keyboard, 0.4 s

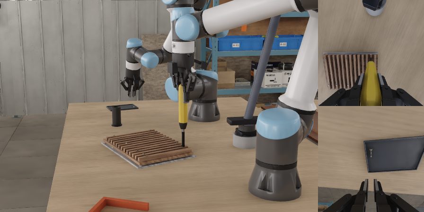R -146 466 2306, -8 95 31, -96 0 -28, 12. L 84 317 1518, 2 100 1, 49 0 -87, 29. Camera 539, 0 23 97, 100 0 0

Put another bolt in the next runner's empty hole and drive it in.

R> d1 f1 s5 i2 L> a1 r16 x9
